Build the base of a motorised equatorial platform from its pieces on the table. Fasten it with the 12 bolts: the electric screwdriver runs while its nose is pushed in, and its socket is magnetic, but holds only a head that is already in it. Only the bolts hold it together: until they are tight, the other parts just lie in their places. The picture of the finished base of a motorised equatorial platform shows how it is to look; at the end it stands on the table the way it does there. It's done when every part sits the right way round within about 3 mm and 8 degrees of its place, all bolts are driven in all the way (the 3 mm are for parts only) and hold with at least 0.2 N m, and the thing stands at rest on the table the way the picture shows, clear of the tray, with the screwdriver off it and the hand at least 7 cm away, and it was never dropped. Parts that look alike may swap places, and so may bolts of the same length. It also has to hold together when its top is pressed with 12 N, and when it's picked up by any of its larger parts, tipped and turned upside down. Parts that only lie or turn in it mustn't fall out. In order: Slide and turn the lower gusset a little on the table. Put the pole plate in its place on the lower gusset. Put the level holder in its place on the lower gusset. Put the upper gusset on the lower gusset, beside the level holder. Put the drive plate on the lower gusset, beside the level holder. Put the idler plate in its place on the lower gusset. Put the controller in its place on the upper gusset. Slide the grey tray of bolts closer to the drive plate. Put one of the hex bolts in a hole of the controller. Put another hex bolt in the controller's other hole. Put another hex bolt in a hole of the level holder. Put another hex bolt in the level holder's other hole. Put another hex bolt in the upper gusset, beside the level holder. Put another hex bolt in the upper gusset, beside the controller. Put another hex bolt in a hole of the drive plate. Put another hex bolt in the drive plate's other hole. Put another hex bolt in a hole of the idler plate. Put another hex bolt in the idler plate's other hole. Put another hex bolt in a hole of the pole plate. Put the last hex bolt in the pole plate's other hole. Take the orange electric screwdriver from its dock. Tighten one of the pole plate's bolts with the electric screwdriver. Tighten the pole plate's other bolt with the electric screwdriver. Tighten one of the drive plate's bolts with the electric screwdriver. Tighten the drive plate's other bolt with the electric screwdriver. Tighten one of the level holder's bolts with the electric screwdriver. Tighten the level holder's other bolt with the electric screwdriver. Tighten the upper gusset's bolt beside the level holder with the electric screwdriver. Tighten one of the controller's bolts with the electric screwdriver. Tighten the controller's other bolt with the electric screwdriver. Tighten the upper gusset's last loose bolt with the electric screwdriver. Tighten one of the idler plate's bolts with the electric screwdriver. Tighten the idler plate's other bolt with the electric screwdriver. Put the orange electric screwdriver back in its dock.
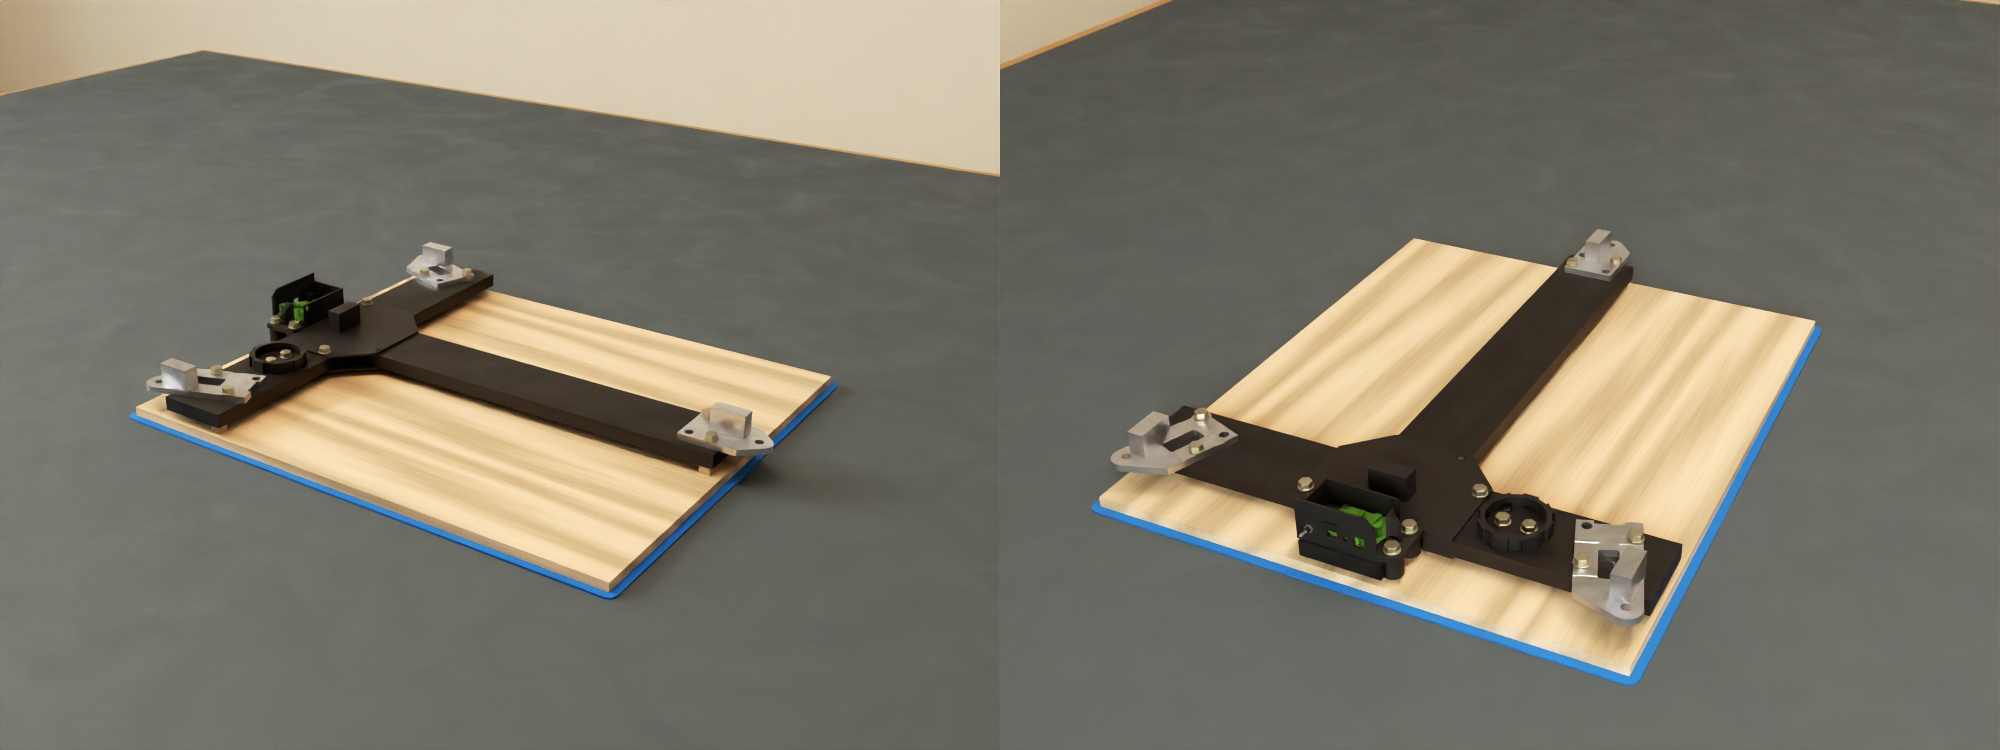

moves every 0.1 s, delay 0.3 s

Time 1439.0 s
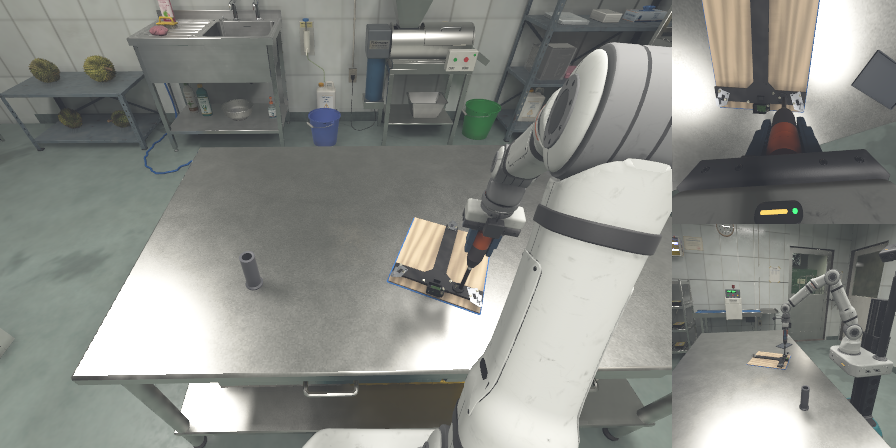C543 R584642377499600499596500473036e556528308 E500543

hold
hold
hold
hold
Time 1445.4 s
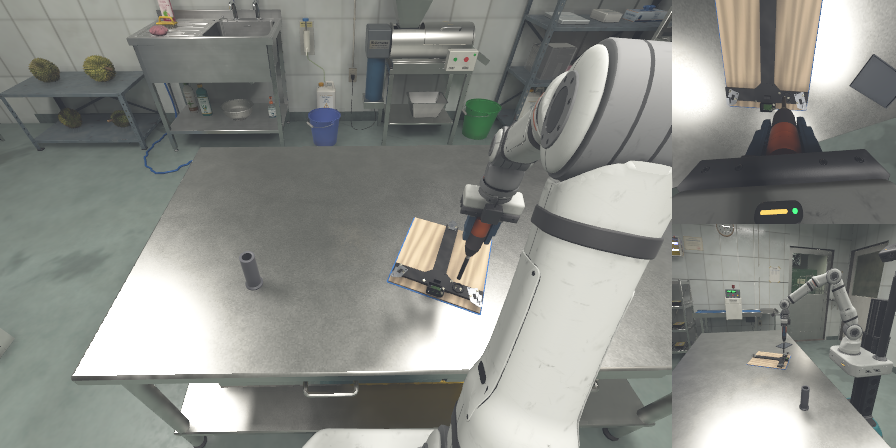C543 R581634380499600499596500473036e554526305 E500543

hold
hold
hold
hold
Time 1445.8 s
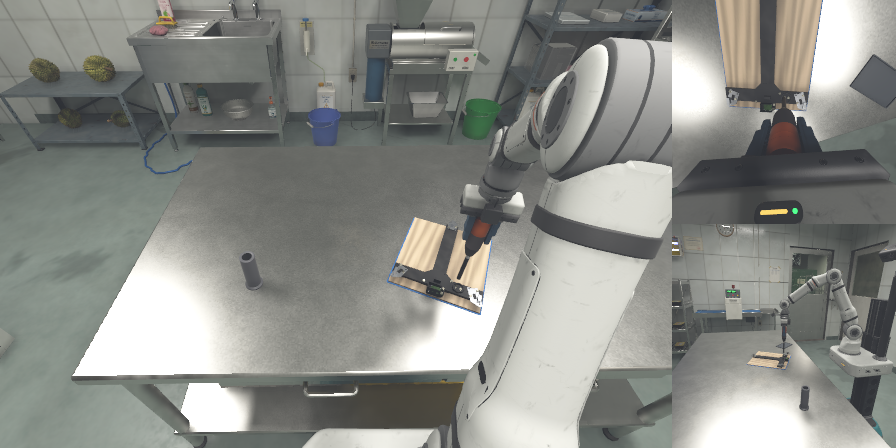C543 R581634380499600499596500473036e554526305 E500543

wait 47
R500500499
R500503499
R500506498
R499509498
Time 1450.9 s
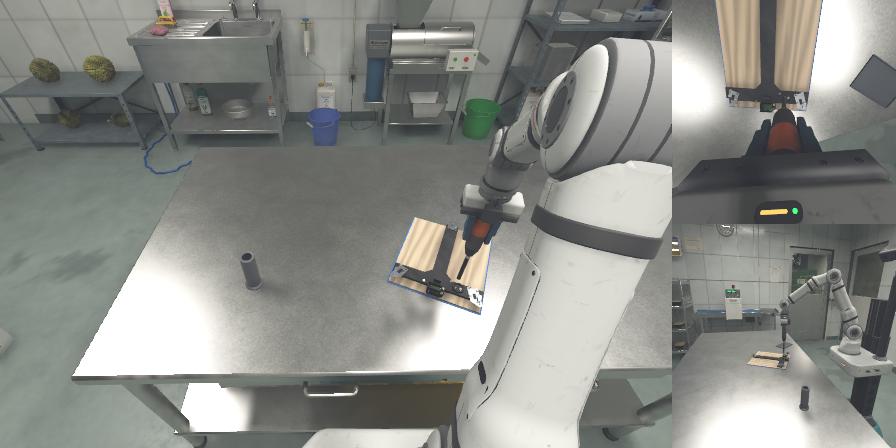C543 R581634380499600499596500473036e554526305 E500543

R499509498
R500507499
R500505499
R500503499
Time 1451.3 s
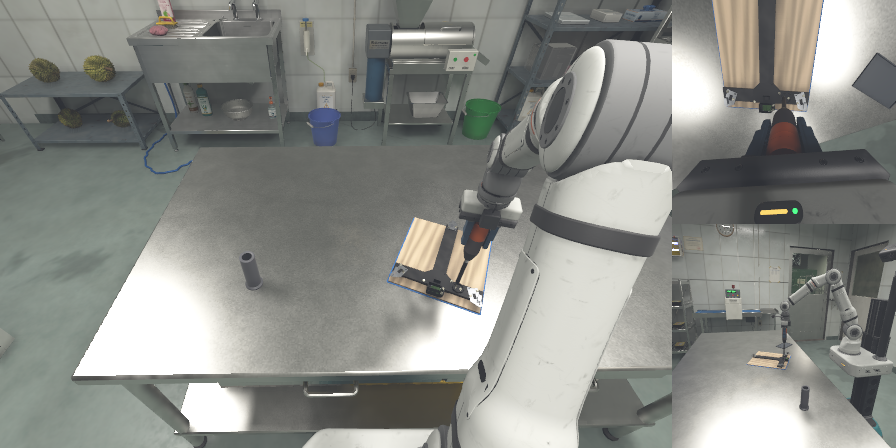C543 R581638379499600499596500473036e554527306 E500543

R500502500
R500501500
hold
R499500499
